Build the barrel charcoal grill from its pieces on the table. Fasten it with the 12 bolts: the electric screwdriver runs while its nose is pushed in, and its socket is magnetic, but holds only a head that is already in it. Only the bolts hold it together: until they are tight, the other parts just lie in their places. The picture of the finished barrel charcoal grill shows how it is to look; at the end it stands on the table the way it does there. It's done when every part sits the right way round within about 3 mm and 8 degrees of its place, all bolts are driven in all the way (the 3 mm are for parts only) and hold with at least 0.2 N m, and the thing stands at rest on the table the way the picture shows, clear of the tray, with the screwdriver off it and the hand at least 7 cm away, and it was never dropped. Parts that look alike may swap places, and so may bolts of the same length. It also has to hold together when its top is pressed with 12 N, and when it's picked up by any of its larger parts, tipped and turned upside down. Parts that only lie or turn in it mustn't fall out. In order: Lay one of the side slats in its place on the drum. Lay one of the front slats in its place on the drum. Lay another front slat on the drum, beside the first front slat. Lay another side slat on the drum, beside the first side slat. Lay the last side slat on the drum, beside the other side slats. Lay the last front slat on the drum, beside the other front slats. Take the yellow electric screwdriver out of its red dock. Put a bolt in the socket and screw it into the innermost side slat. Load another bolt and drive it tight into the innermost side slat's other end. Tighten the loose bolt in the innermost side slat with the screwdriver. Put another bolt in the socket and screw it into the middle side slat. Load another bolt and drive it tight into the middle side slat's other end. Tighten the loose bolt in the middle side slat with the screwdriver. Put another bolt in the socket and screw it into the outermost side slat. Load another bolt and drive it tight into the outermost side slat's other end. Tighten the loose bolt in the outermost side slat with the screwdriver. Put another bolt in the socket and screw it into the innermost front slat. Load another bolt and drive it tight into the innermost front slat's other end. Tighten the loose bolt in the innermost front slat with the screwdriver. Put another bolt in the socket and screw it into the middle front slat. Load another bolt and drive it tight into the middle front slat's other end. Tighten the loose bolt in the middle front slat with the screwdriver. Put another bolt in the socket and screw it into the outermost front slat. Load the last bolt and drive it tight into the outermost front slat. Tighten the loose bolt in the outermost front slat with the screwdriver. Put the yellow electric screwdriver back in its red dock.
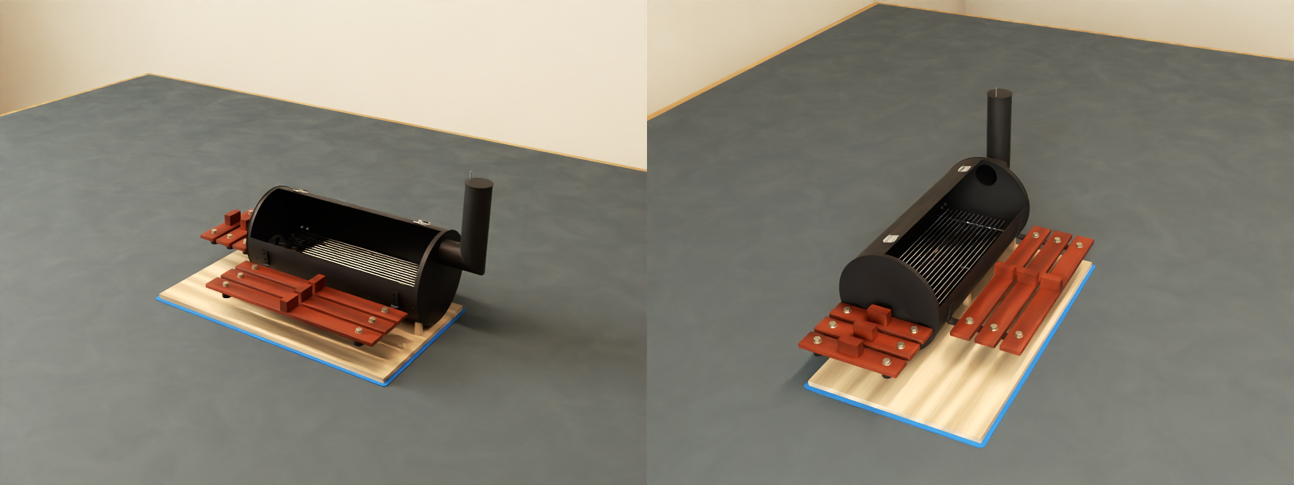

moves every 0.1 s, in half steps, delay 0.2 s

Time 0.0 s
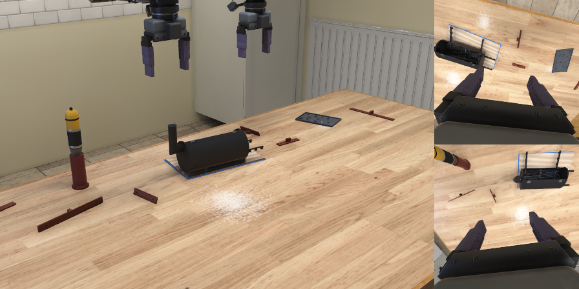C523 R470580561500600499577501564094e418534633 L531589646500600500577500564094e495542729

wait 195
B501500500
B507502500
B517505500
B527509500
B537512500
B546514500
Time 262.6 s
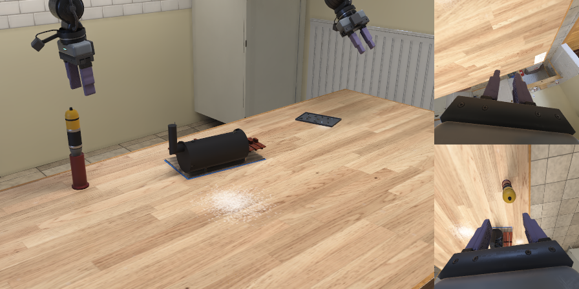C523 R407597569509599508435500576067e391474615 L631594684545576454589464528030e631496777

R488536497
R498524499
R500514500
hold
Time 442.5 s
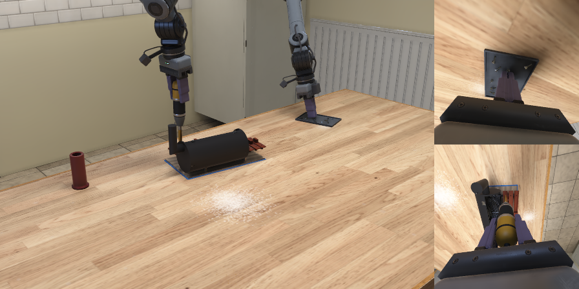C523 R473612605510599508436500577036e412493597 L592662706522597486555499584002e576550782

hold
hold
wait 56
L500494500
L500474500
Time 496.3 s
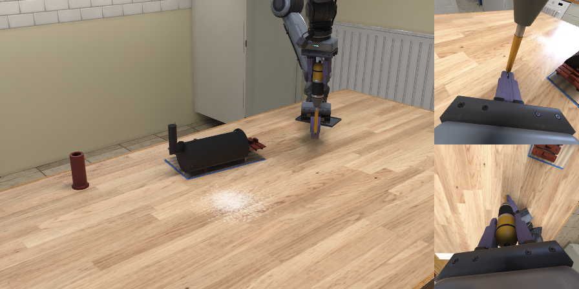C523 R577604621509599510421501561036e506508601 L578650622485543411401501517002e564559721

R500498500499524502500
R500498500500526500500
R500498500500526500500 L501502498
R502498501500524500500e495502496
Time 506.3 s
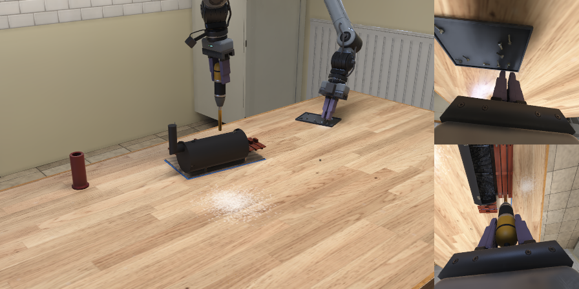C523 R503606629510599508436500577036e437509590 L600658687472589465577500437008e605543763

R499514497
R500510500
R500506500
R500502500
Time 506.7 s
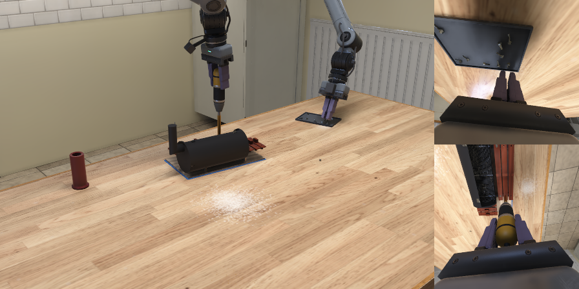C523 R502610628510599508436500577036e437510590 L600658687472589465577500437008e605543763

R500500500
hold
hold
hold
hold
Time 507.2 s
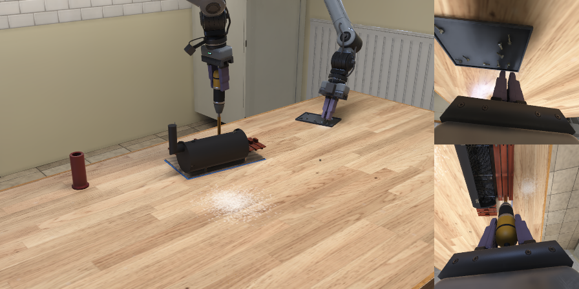C523 R502611628510599508436500577036e437511591 L600658687472589465577500437008e605543763

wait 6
R498500499
hold
R498502499
hold
hold
hold
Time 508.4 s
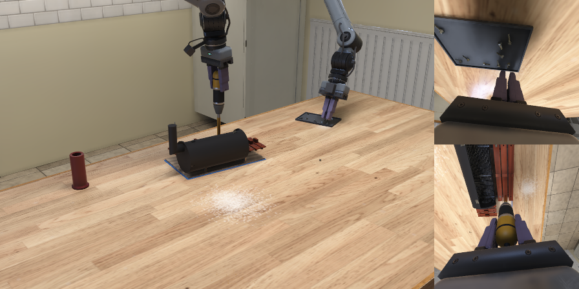C523 R502611628510599508436500577036e437511591 L600658687472589465577500437008e605543763

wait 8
R501500498
hold
R502500501
hold
hold
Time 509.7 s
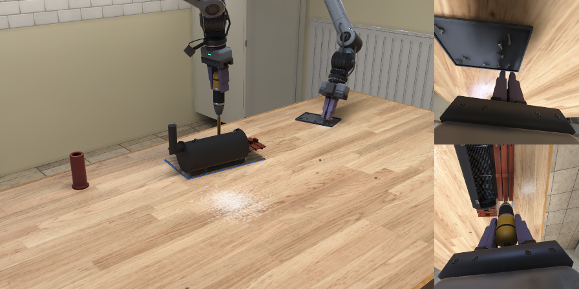C523 R502612628510599508436500577036e437511591 L600658687472589465577500437008e605543763

R498498499
hold
hold
hold
hold
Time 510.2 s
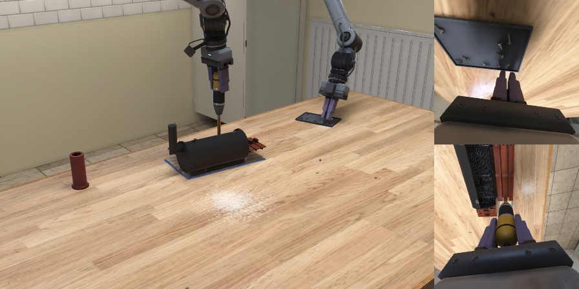C523 R502612628510599508436500577036e437511591 L600658687472589465577500437008e605543763

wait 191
R500488500 L500502500
R500470500 L500510500
R503450499 L501514498
R508434497 L499514497
R524430494e520470482 L500512500
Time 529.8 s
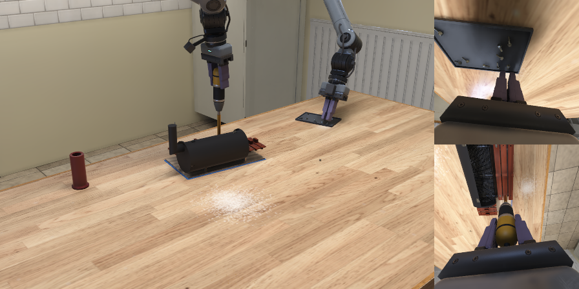C523 R502606628510599508436500577036e436509590 L600659687471589465577500437008e605544762

R549436485 L500510500
R573450479 L503506499
R587470476 L503504499
R592488474 L502504501500500500492
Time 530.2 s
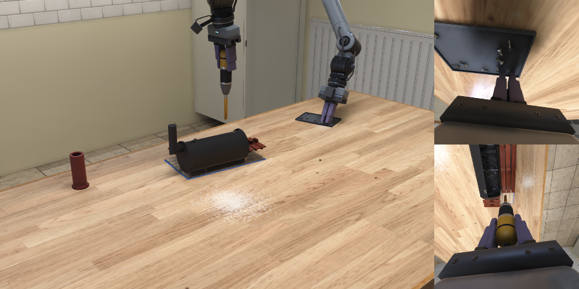C523 R515592625510599508436500577036e445504586 L600662686471589465577500437008e604545760

R595496473e582500494
R590500473e585484492
R587506474e581484497
R573512477
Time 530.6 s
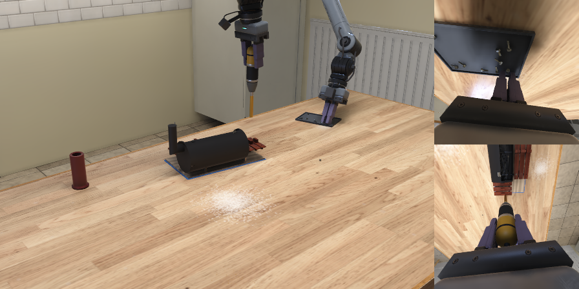C523 R533592620509599508436500577036e464503585 L600662687471589464577500437003e604545760

R553512484
R532510491
R513504494
hold
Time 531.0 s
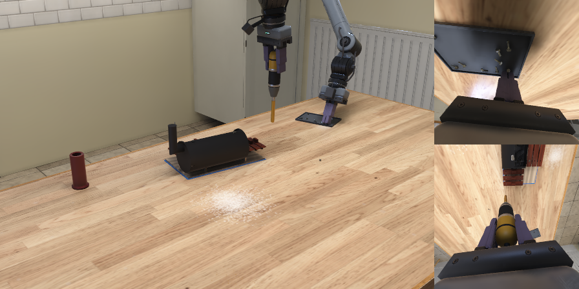C523 R545595617510599508436500577036e475504586 L600662687471589464577500437002e604545760

R500496500
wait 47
L500498500
L498478499
L498456495499502497500
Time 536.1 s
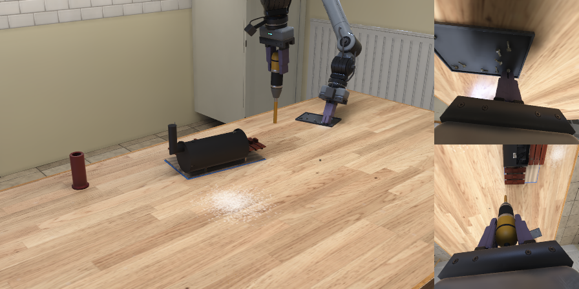C523 R545595616510599508436500577036e475504586 L600662687471589465577500437002e604545761

L494446478493512491500
L486450460487522484500
L481468450483530478500
L482488448479536472500
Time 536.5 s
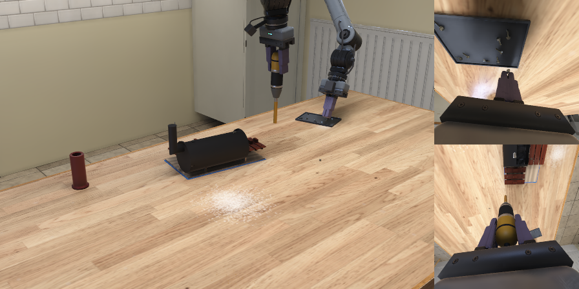C523 R545595617510599508436500577036e475504586 L599653684474589463573493432002e607541766

L483498450478538470500
L482502452478538468500
L484502453481538467500
L485502456481538467500
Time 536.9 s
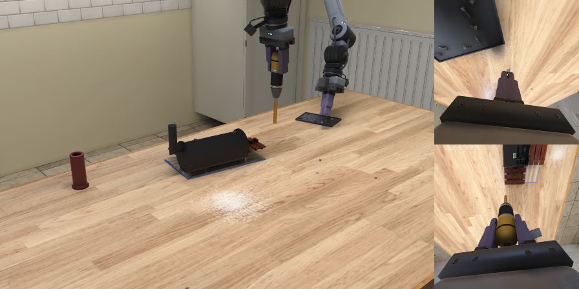C523 R545595616510599508436500577036e475504586 L594650673482588456548469418002e606542763

L486502458482538465500
L486502458482538463500
L486502458484536464500
L486502458484536464500
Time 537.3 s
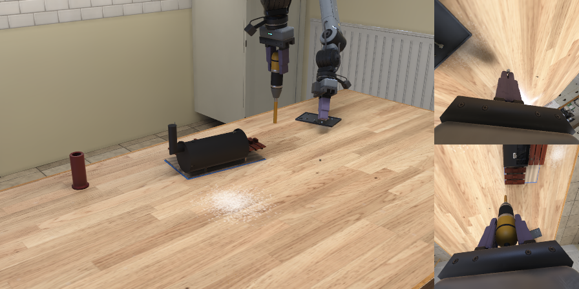C523 R545595617510599508436500577036e475504586 L591650663491585448512449415002e605544759

L486502458485536462500
L486500458487534461500
L486500458488534459500
L486500458489534457500
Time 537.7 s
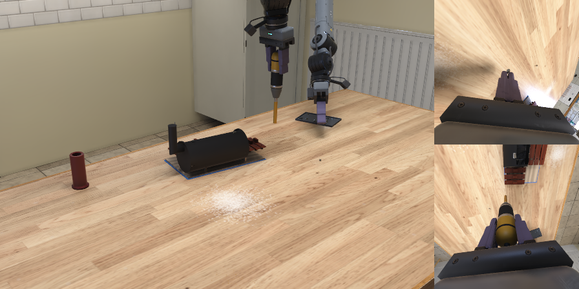C523 R545595616510599508436500577036e475504586 L588651653500580440468443424002e603547753

L486500460491534458500
L486498460493532458500
L486496458493532457500
L484494457492532456500
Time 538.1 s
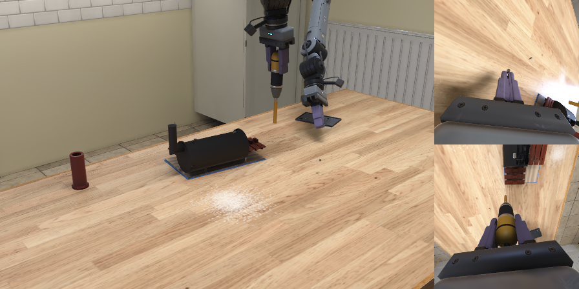C523 R545595616510599508436500577036e475504586 L585651645507575434437452439002e601549744

L484496457493530457500
L484496453494528455500
L481492445496526455500e472504440
L478490442496524460500
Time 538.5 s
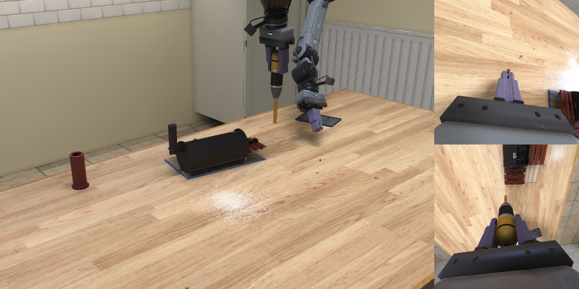C523 R545595617510599508436500577036e475504586 L582650634516566427410479461002e596551734

L480492447498516471500
L482496459500508485500
L490498477
hold
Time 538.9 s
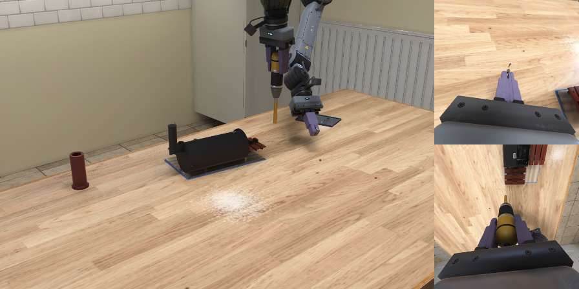C523 R545595616510599508436500577036e475504586 L577649623521561424404500473002e590552723

hold
R500498500
hold
hold
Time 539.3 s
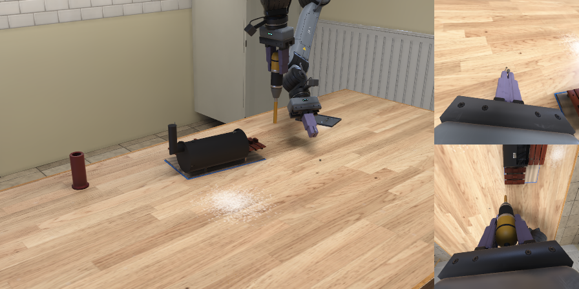C523 R545595616510599508436500577036e475504586 L577649622521561424404500474002e589552722

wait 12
R506498500
R528498505498508499500
R553498508498520499500
R571496511500536500500
R580492510500548500500
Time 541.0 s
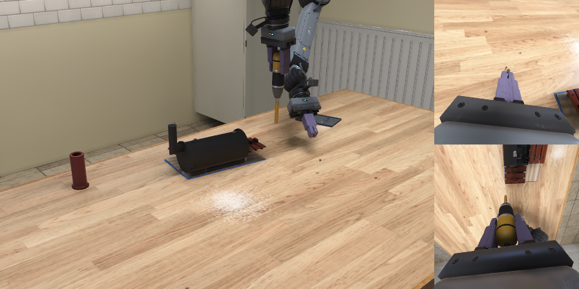C523 R551595618510599507442501581036e481505588 L577649622521561424404500474002e589552722

R584486509500554500500e575496527
R584486511500552500500e580480527
R578498509498544499500
R564516506498532499500
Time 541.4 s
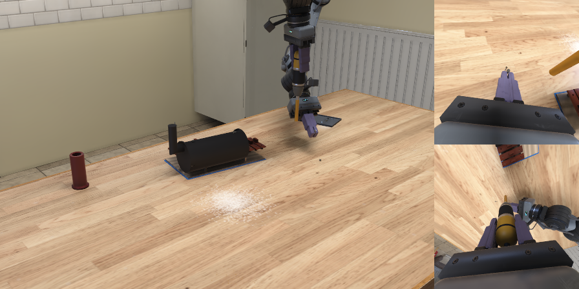C523 R570593621512599503477500597036e497504594 L577649622521561424404500474002e589552722

R535526505501516498500
R511526500
R498518499
R498508499
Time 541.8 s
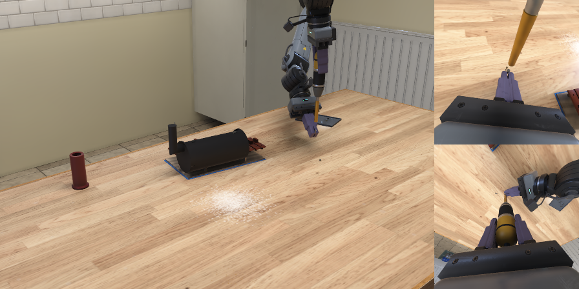C523 R579597622512599501492500600036e504507599 L577649622521561424404500474002e590552722

R500502500
hold
hold
hold
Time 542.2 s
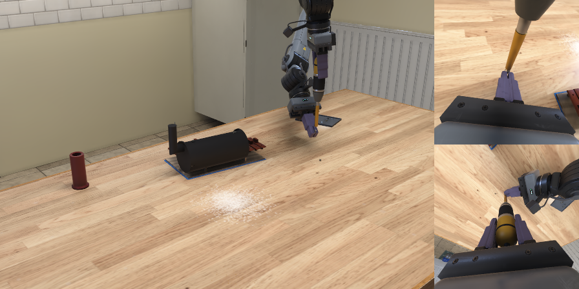C523 R578600622513599501492500600036e504508600 L577649622521561424404500474002e590552722

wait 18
R501500498
R499504497
R497508497 L500498500
R497508497
R499506497
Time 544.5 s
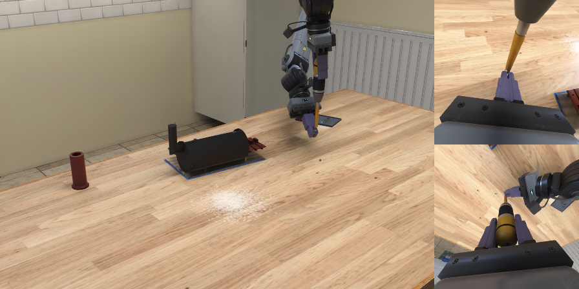C523 R578601621513599501492500600036e504509600 L577649622521561424404500474002e590552723

R500504500
R500502500
R500502500
hold
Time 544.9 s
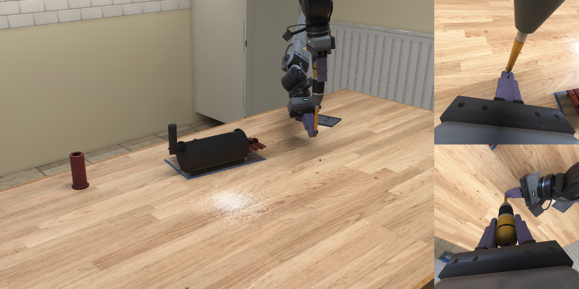C523 R578602621513599501492501600036e504509600 L577649622521561424404500474002e590552723

R503502499
R502502501
R499500502
hold
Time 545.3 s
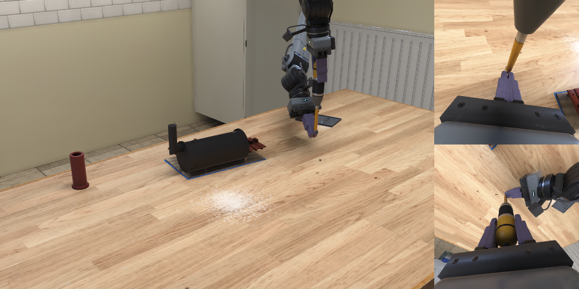C523 R578602621512599501492500600036e504509600 L577649622521562424404500474002e590552722

R496500499500502500500
R497500497e501494498
R500500496
R503500497
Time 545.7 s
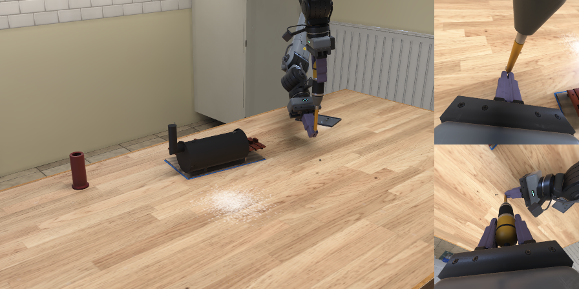C523 R578602621513599500492501600036e504509600 L577649622521562424404500474002e590552722

R504502500
R504500501
R502500501
hold
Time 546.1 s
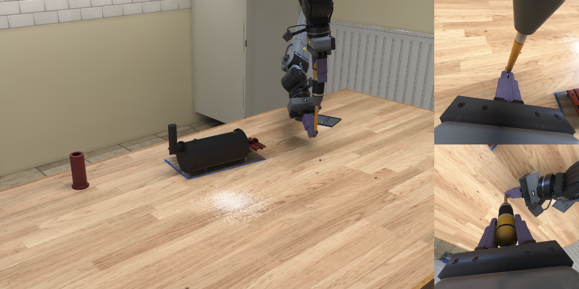C523 R578602621512599501493500600036e505509600 L577649622521562424404500474002e589552722

hold
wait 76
R501500498498492499500
R498500499498482499500
R498500499500476500500
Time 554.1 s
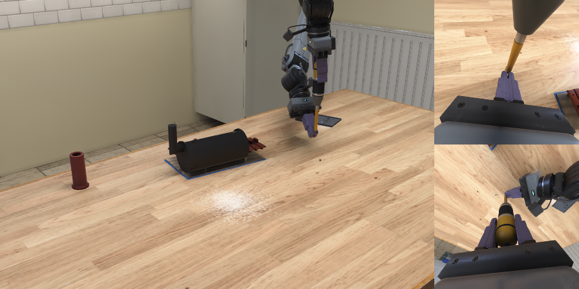C523 R578602621512599500492501600036e505508600 L577649622521562424404500474002e589552722

R498500499500476500500
R500500500500476500500
R502500501498476499500
R500500500498474499500
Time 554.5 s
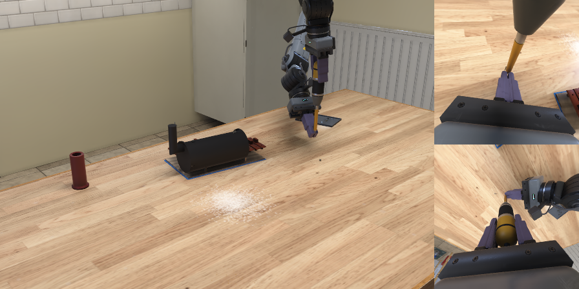C523 R578602621512599503475500597036e505507600 L577649622521562424404500474002e589552722

R500500500500474500500
R500498500500476500500
R500498500498476499500
R500498500500476500500
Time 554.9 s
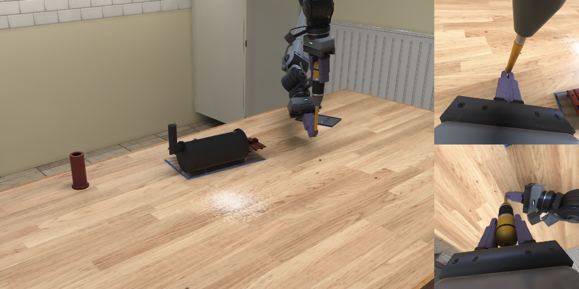C523 R578603621512599505456500590036e505506600 L577649622521561424404500474002e590552722

R500498500500476500500
R500498500500474500500
R500498500499474502500e512486503
R502498501500476500500
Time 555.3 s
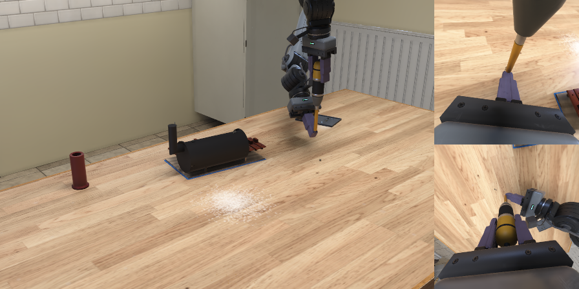C523 R577603621511599507440501580036e506505600 L577649622521561424404500474000e590552722

R500498500498476499500
R500498500498476499500
R500500500498476499500
R500498500498474499500
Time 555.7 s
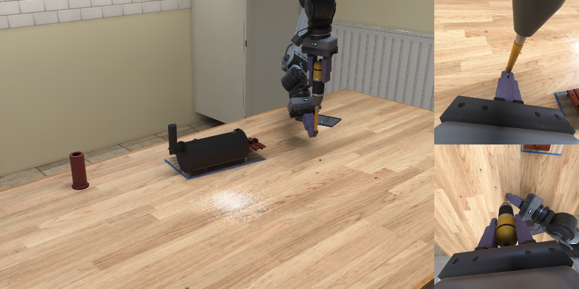C523 R577603621509599509426501567036e508502600 L577649622521561424404500474002e590552722

R500498500500474500500
R503498499500476500500
R500498500499476502500
R500498500498476499500
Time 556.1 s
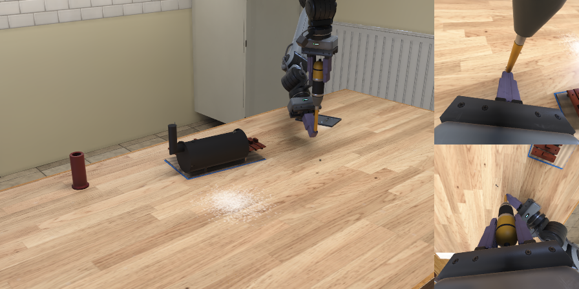C523 R577603621507599511413501550036e510501601 L577649622521562424404500474000e590552722

R500500500498476499500
R501500498500482500500
R501498498
hold
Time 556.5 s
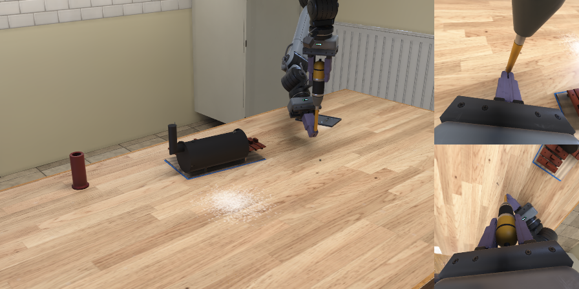C523 R577603621505599511406501535036e512500602 L577649622521561424404500474002e590552722

hold
hold
hold
hold
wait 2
